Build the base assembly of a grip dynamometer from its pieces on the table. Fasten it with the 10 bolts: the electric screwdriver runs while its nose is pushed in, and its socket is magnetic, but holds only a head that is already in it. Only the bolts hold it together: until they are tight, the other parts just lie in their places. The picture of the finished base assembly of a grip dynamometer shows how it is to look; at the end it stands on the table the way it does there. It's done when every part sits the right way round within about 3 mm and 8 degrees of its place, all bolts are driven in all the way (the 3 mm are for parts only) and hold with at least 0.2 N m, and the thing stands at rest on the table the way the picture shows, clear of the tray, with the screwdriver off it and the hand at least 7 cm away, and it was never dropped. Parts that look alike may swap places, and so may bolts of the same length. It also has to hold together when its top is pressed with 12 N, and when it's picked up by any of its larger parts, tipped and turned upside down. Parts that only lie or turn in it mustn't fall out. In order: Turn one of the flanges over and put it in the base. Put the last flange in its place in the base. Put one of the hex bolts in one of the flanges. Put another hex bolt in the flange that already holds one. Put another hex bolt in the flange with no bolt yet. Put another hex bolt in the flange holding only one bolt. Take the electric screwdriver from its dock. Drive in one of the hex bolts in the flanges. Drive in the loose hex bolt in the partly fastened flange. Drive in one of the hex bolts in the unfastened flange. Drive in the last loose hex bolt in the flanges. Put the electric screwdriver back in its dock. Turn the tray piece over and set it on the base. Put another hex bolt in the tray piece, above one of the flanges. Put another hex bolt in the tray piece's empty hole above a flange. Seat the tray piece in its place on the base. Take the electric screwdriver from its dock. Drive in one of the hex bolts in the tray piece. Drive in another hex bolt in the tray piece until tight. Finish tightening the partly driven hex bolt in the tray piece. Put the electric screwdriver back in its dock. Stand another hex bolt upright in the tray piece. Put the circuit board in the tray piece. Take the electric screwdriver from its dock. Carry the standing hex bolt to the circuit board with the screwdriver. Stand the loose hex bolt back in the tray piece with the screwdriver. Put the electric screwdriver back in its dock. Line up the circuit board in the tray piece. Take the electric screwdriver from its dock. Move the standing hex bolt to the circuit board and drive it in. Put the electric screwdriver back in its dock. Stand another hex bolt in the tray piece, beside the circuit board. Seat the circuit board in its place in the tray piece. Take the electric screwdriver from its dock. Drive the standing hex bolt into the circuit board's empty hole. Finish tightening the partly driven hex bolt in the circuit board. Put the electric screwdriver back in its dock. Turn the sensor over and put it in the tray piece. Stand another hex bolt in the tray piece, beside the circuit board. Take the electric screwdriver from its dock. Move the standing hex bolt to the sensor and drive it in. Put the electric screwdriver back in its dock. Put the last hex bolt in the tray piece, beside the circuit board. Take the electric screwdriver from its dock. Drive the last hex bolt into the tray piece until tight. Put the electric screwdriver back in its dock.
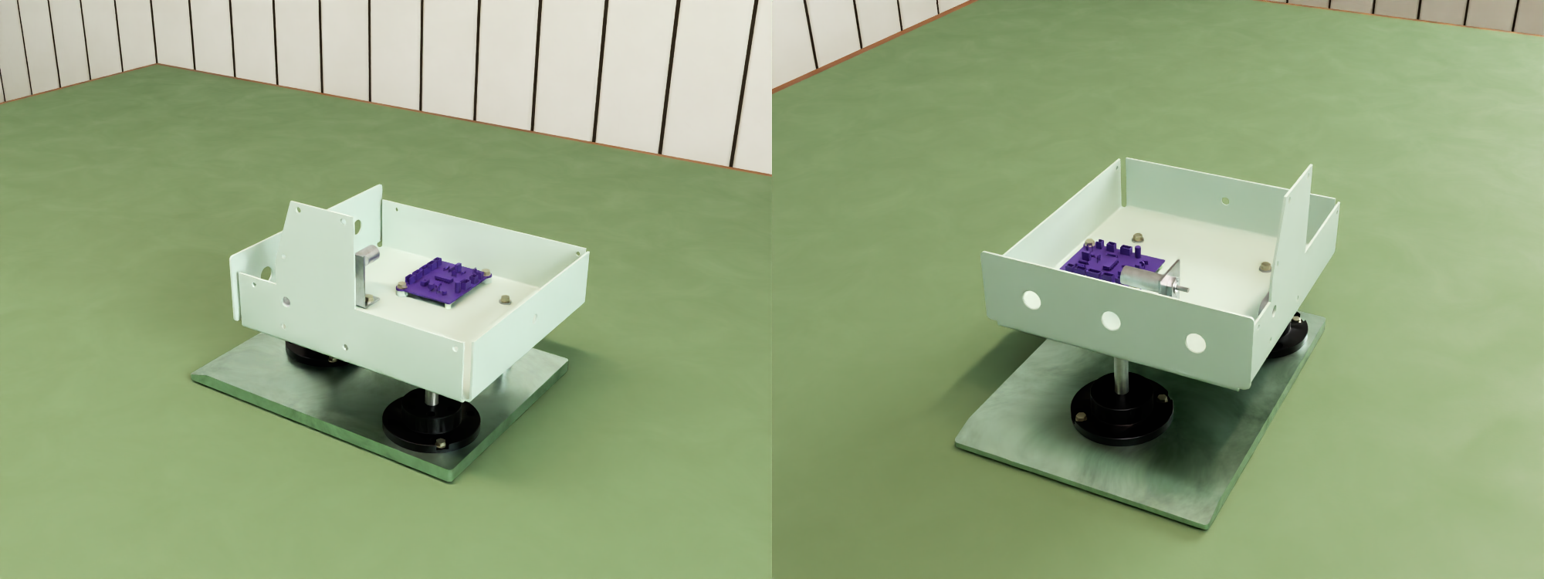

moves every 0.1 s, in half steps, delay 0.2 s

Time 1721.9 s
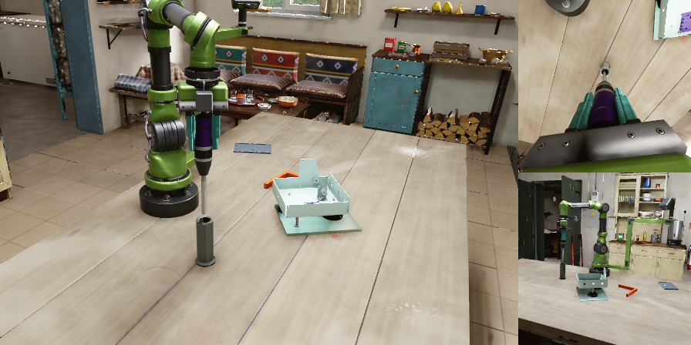C524 R474584454500600499598501520037e439521524

R498576496
R500582500
R501576502
R498566501
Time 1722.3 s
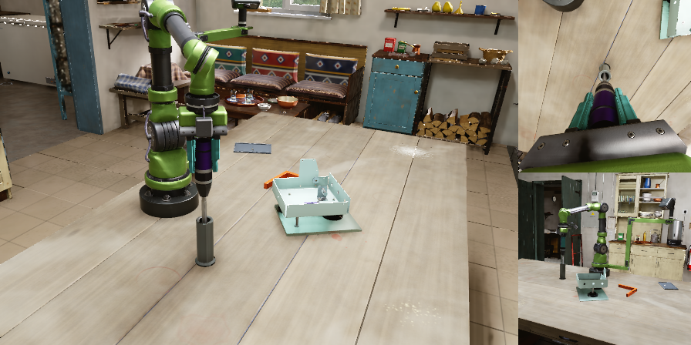C524 R474598454500600499598500520037e440521521

R497554499
R500538500
R500522500
R500508500
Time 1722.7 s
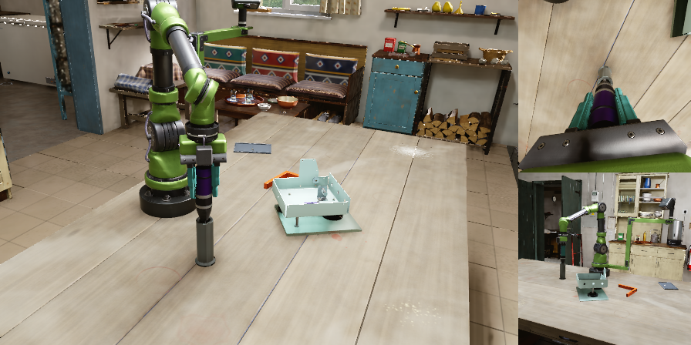C524 R474611454500600499598500520037e443521517

hold
hold
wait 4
R498502501498500501515
R498502501498500501513
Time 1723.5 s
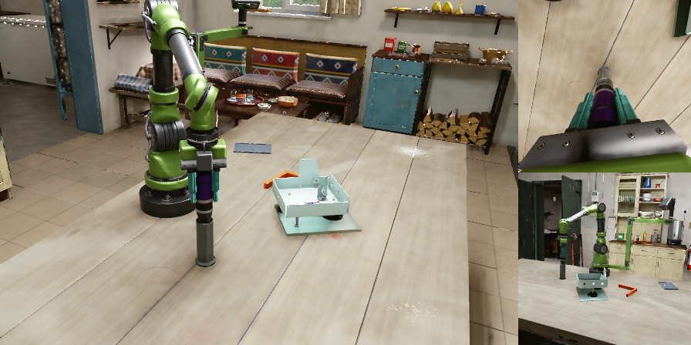C524 R474612454501600500598499520037e443521517

hold
R499502498501500502500
hold
hold
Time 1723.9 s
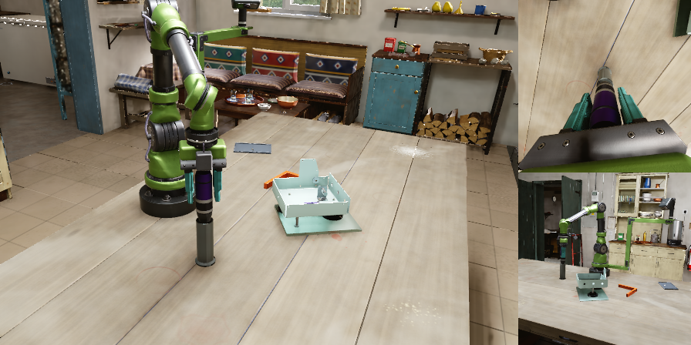C524 R474612454500600499598500520050e443521517

R501498502500500500512
R501486502
R500468500
R500448500
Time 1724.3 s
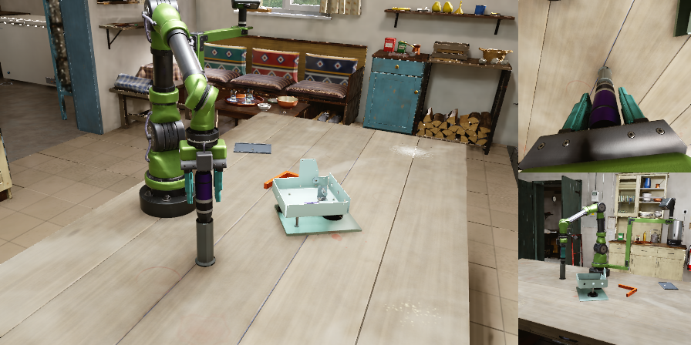C524 R474610454500600499598500520062e443521517

R500436500
R500432500
R500436500
R500452500
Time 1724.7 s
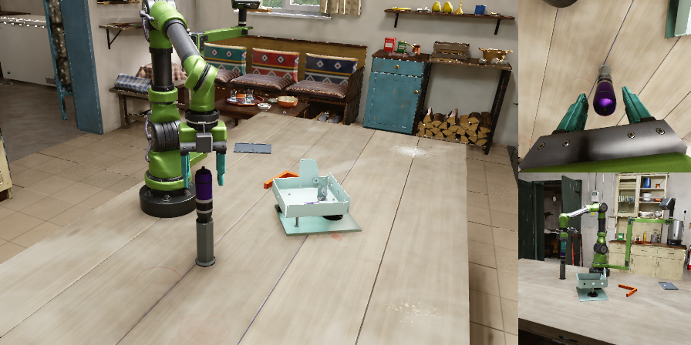C524 R474597454500600499598500520062e440521521

R500468500
R498482501
hold
hold
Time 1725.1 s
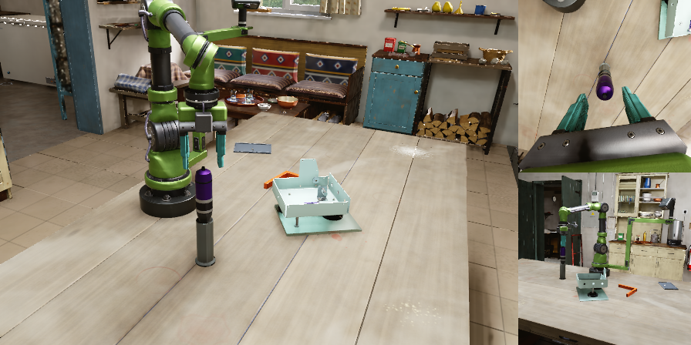C524 R474590454500600499598500520062e439521523

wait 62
R501496502500498500500
R506486508500492500500
R513484525500482500496
R525500552500464500500
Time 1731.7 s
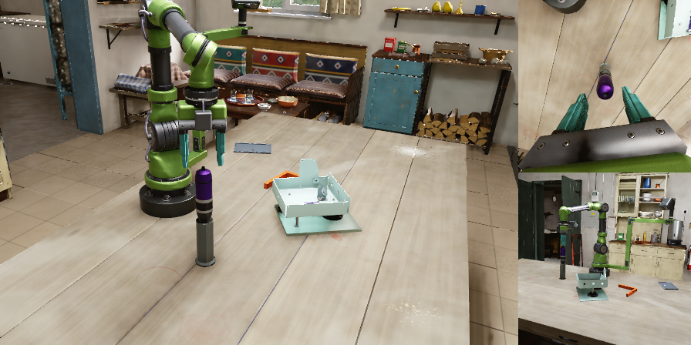C524 R474589455500600499597500522062e439521523

R533522577500448500493
R539534590500440500500
R539536594500436500490e477506538
R539534594500436500500
